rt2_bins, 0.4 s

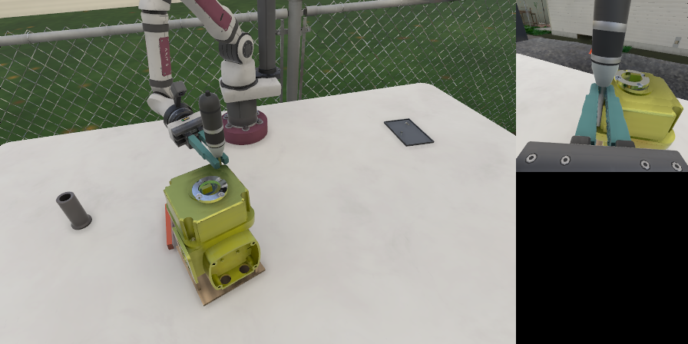R 408 -113 207, 89 43 -15, 43 -90 -4, 9. Camera 866 -125 561, -74 15 -65, 22 97 -4

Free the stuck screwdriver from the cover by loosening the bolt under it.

0 128 130 128 128 128 181 255
